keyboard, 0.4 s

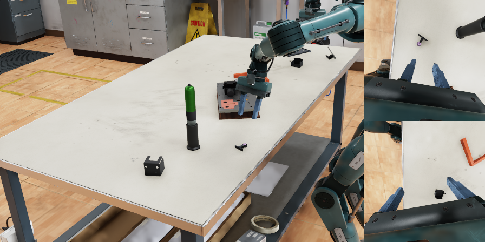R 541 585 2066, -1 100 0, -98 0 20, 110. L 182 677 1483, -25 95 -17, -82 -11 56, 43. Base. Camera 776, -3 42 91, 100 7 0

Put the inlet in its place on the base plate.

L> a2 f28 s40 k6 e17 l1 x2
